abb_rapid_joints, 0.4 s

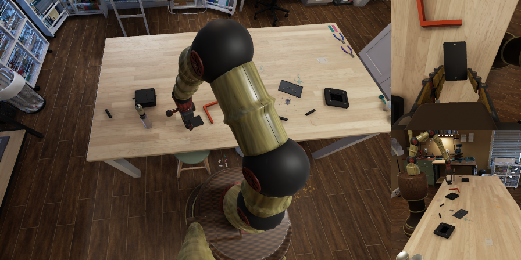R joints -24 18 35 102 -9 23 104, 483 186 90, 3 -6 -100, -95 -31 -1, 61. Torso joints 249. Base. Camera 37 189 958, 42 -4 -91, -9 -100 0
MoveAbsJ [-24.3,18.5,35.4,102.3,-8.9,23.4,104.4], vmax, fine, tool0;
g_MoveTo 61.2;
Set_torso [249.2];
Set_base [0.0,0.0,0.0];

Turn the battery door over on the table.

MoveAbsJ [-31.3,22.6,40.6,96.2,-30.8,25.6,131.6], vmax, fine, tool0;
g_MoveTo 51.7;
